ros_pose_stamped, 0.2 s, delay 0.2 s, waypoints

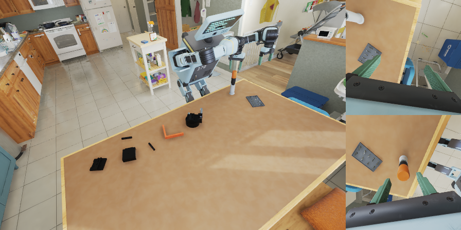R 363 93 1003, 0 1 -100, -86 -50 0, 64. L 439 344 1008, 0 0 -100, 0 100 0, 110. Base. Camera 1269 -931 1617, -71 32 -63, 49 86 -11
right_pose: {position: {x: 0.3630, y: 0.0925, z: 1.0035}, orientation: {x: -0.867, y: 0.499, z: 0.003, w: 0.003}}
right_gripper: {position: 0.0641}
left_pose: {position: {x: 0.4394, y: 0.3439, z: 1.0080}, orientation: {x: 0.000, y: 1.000, z: 0.000, w: 0.000}}
left_gripper: {position: 0.1100}
base: {forward: 0.0000, left: 0.0000, turn_left: 0.000}

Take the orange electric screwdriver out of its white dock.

right_pose: {position: {x: 0.3627, y: 0.0923, z: 0.9531}, orientation: {x: -0.867, y: 0.499, z: 0.003, w: 0.003}}
right_gripper: {position: 0.0620}
left_pose: {position: {x: 0.4394, y: 0.3432, z: 1.0077}, orientation: {x: 0.000, y: 1.000, z: 0.000, w: 0.000}}
base: {forward: -0.0003, left: 0.0001, turn_left: 0.000}
